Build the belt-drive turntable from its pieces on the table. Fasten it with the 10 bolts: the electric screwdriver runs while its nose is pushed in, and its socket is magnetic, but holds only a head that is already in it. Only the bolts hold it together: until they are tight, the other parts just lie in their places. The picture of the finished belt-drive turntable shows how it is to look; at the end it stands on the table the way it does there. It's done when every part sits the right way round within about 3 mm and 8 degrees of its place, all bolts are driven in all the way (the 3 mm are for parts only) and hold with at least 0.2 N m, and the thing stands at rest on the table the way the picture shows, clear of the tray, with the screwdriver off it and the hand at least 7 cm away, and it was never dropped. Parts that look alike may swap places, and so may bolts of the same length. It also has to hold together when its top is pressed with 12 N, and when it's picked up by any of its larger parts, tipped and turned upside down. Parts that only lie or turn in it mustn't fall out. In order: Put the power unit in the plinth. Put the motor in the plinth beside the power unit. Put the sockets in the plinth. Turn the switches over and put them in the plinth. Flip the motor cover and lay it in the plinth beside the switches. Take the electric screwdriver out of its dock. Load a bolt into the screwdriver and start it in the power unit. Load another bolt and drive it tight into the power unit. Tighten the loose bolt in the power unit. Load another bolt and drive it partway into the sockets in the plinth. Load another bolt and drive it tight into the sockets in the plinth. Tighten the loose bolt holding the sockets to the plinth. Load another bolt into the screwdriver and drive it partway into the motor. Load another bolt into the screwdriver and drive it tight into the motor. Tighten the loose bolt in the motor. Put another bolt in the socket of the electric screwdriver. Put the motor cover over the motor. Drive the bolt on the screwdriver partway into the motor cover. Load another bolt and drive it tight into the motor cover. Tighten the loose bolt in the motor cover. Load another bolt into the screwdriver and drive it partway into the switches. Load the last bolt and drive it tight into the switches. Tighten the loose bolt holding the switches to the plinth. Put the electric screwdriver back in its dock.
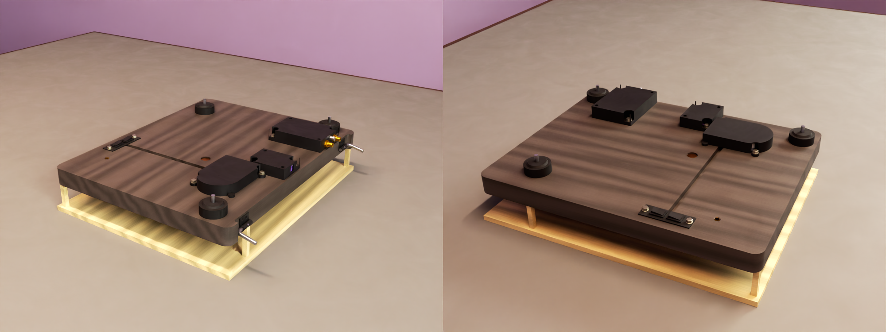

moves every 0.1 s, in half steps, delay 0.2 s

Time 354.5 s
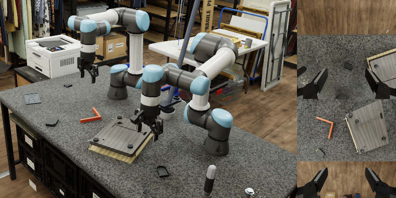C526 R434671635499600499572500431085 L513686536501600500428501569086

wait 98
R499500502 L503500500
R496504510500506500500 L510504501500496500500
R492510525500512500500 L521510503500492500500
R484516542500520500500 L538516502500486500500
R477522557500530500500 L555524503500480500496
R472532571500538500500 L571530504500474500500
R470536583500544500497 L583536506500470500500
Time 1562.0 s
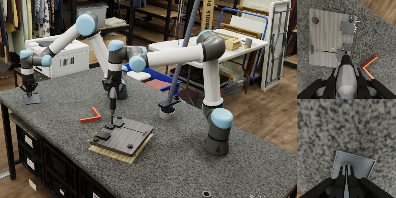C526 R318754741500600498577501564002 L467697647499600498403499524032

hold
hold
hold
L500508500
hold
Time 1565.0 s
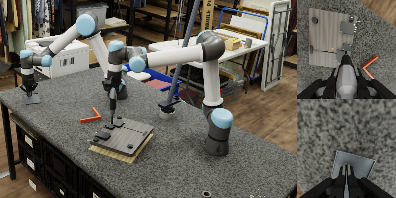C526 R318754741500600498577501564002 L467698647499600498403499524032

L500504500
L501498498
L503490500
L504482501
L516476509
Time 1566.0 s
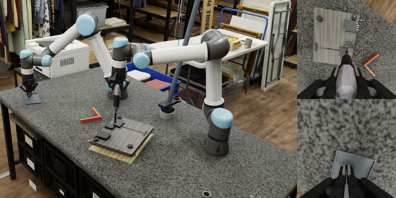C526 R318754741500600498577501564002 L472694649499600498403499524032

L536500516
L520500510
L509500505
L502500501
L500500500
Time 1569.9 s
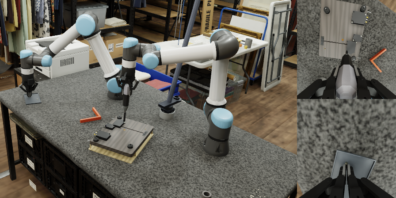C526 R318754741500600498577501564002 L485695656499600498403499524032

hold
L502500501
hold
hold
hold
hold
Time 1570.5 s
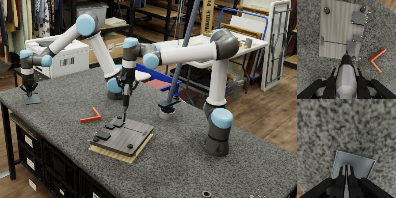C526 R318754741500600498577501564002 L485695656499600498403499524032

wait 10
L500498500
L502498501
hold
L500498503
L499498502
L497500500
L496498499
hold
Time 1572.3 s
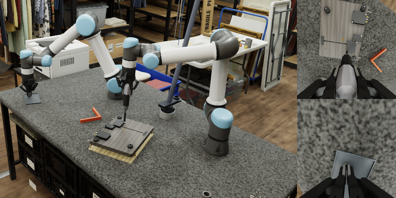C526 R318754741500600498577501564002 L485695656499600498403499524032

L498500499
L500498497
hold
L501498498
L503500500
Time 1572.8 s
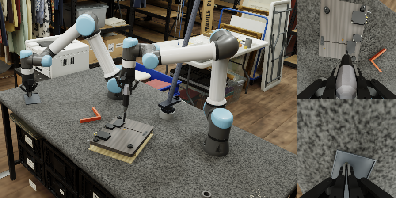C526 R318754741500600498577501564002 L485695656499600499403499524032

L504498501
L503498503
L500500503
L497500503
hold
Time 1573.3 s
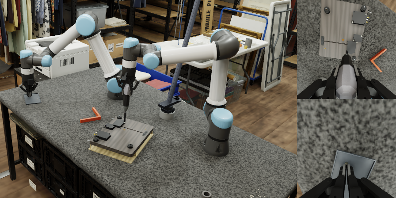C526 R318754741500600498577501564002 L485695656499600498403499524032

L498498499
hold
hold
hold
hold
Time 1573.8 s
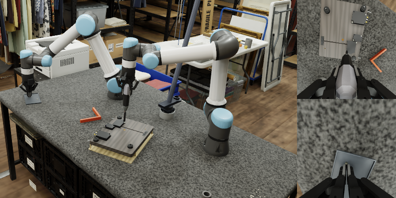C526 R318754741500600498577501564002 L485695656499600498403499524032

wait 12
L500500500
L499500502
hold
L497500500
L497500497
L498500496
L501498496
L504498498
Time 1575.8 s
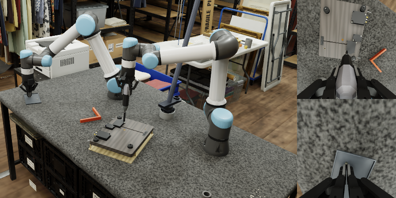C526 R318754741500600498577501564002 L484695656499600498403500524032

hold
L504500501
L503500503
L502500504
L499498504
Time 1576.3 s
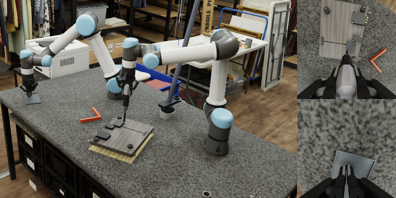C526 R318754741500600498577501564002 L485695656499600498403499524032

L497500503
L494500500
L496498499
L497498497
L498498496
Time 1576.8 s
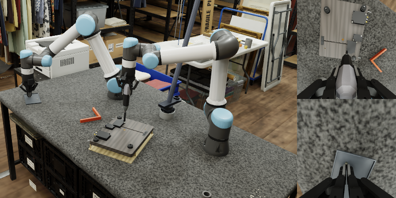C526 R318754741500600498577501564002 L485695656499600498403500524032

L501498496
L503498497
L504498498
L504500501
L500500503
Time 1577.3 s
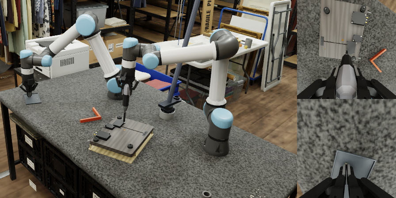C526 R318754741500600498577501564002 L485695656499600499403499524032

hold
L499500502
hold
hold
hold
hold
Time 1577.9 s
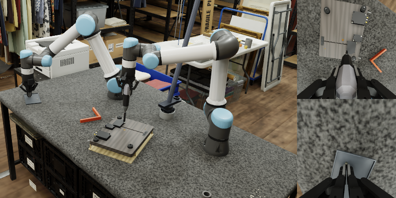C526 R318754741500600498577501564002 L485695656499600498403499524032

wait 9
L497498500
L496498499
L498498496
L503500497
hold
L504498501
L503500503
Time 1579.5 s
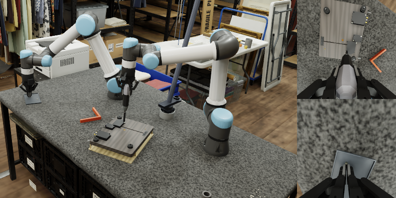C526 R318754741500600498577501564002 L485695656498600498403499524032

L500500506
hold
L497500503
L496500502
L496500499
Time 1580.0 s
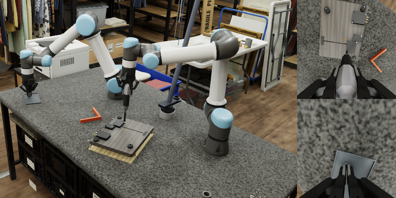C526 R318754741500600498577501564002 L485695656499600498403499524032

L495498496
L498498496
L501498496
L504498495
L504500498
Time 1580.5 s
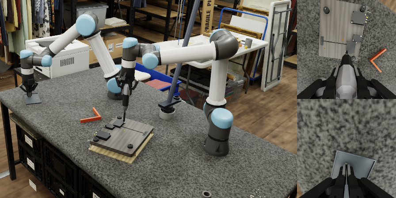C526 R318754741500600498577501564002 L484695656499600499403499524032

L503500503
L503500505
hold
L499500504
L497500503
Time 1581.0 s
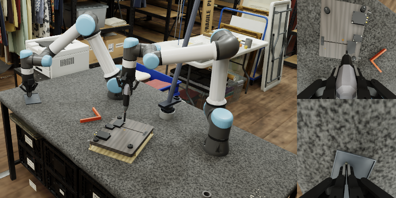C526 R318754741500600498577501564002 L485695656499600498403499524032

L496500502
L496500499
L495500496
L497498495
L500498497
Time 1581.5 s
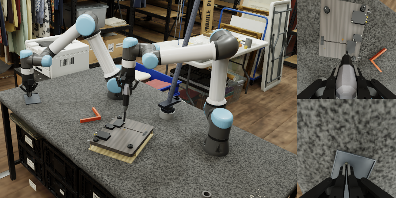C526 R318754741500600498577501564002 L484695656499600498403500524032

L504498501
hold
hold
hold
hold
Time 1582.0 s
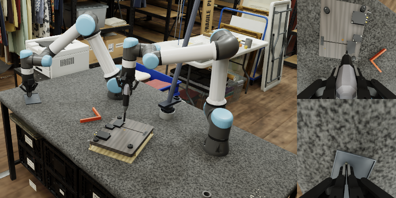C526 R318754741500600498577501564002 L485695656499600498403499524032

hold
hold
hold
hold
hold
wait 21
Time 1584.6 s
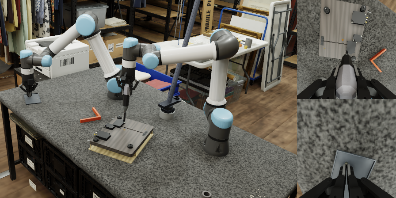C526 R318754741500600498577501564002 L485695656499600498403499524032

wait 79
L500496500
L500492500
L500490500
L500490500
hold
hold
hold
hold
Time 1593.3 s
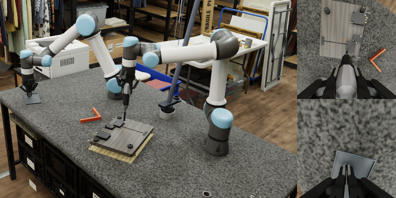C526 R318754741500600498577501564001 L485693656499600498403499524032

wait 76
L503500500
L506502500
L506500500
L503500500
L500500500
L498502499
hold
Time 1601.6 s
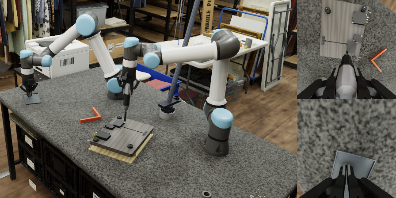C526 R318754741500600498577501564001 L486694656499600498403499524032

L500500500
L502500501
L500502500
hold
L500498500
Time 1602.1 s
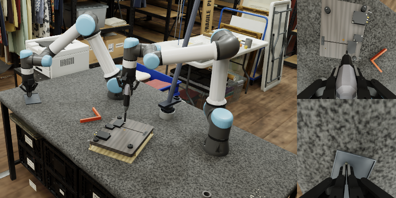C526 R318754741500600498577501564001 L486695656499600498403499524032

hold
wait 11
L500504500
L500512500
L500516500
L498516499
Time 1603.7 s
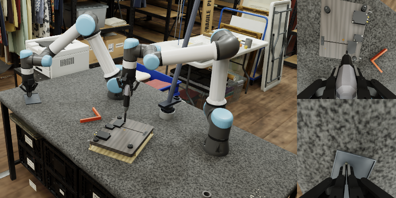C526 R318754741500600498577501564002 L486696656499600498403499524032

L498510499
L501508498
L503504500
L503506500
L502508501
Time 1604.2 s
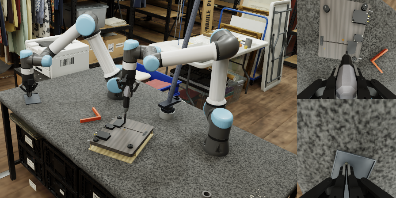C526 R318754741500600498577501564002 L486697656498600499403499524032

hold
L500508500
L500508500
hold
L500508500
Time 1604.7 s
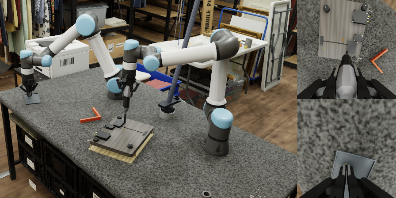C526 R318754741500600498577501564002 L486698656498600498403499524032

hold
hold
L501510498
hold
L502510501
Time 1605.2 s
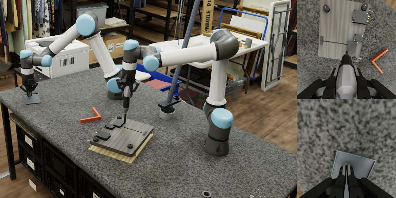C526 R318754741500600498577501564002 L485698656499600498403499524032

L502510501
hold
hold
hold
L501508498
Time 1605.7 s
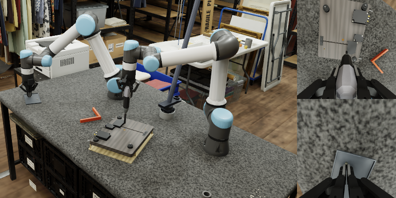C526 R318754741500600498577501564001 L485698656499600498403499524032

hold
hold
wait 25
L502506501
R501500498 L500500500
R501494498 L501494498
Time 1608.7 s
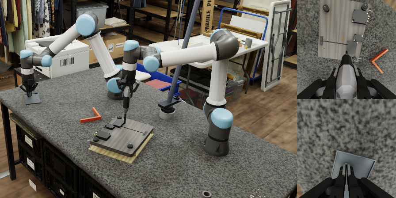C526 R318754741500600498577501564001 L485698656498600499403499524033

R501488498 L501486498
R507484498500502500500 L500470497
R517482493500506497500 L494450492
R531480482499512492500 L486440482
R548482470501520487500 L481436473500500497500
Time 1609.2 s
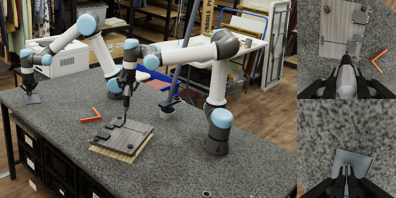C526 R319752741501600498577501564002 L486695656499600498403499524033

R563486459500528484500 L478430465
R572488451500534479500 L473430458
R580488448500538476500 L475440459
R587490443501540474500 L481452467498500499500
R587492441504540474500 L487468478
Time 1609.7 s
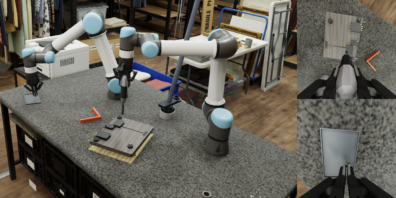C526 R333748732512599496589491545002 L480677648500600498403500524033

R586492442505540473500 L491484489
R583490445507538474500 L495496496
R586488445507538474500 L498500499
R586486445510538474500 L500502500
R587486443511538472500 L500502500
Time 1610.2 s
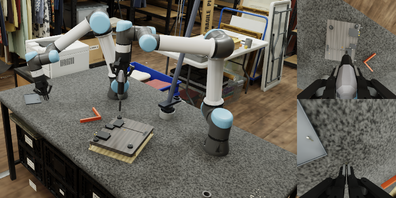C526 R357746716532594492595469509002 L477670642501600498403501524033

R587486443511536472500 L500502500
R589488445514534472500
R589488445517534472500
R586488445517534472500 L500498500
R581486444518534470500
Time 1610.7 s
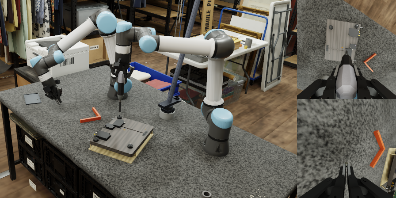C526 R381742701550586487581449473002 L477671642501600498403501524033

R581486441518532470500
R583486442519530472500 L500498500
R584488444521530470500
R580488445522528469500
R583490445524528470500
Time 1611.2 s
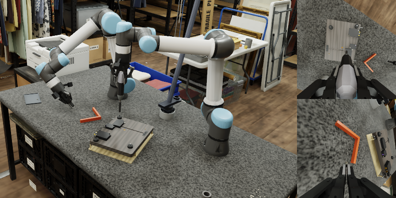C526 R405739685566573484553439441002 L477672642500600498403501524033

R586488445526526470500
R586488445526526470500
R587488443526524470500
R587488443528522468500
R587486443528522468500
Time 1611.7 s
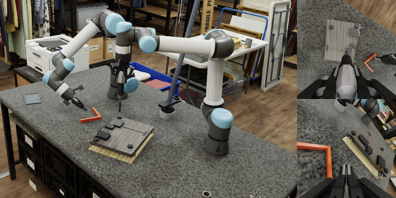C526 R425736672579559482522445419002 L477672642500600498403501524033

R586486445529520470500
R584486444531518468500
R583488442531516468500
R579490447529514470500
R572492454525512474500
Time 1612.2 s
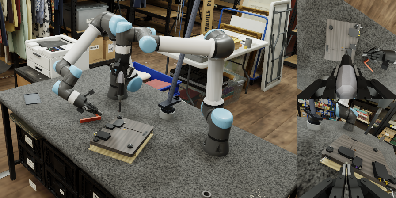C526 R452732655590539479490471405002 L477672642500600498403501524033

R561494463520510480500
R549496471515508483500
R534498482509506489500
R522500490
R511500494
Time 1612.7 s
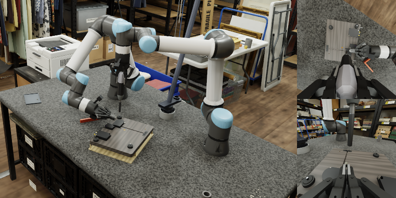C526 R471730644594524478478497403002 L477672642500600498403501524033

R507500498
R504498498
hold
hold
hold
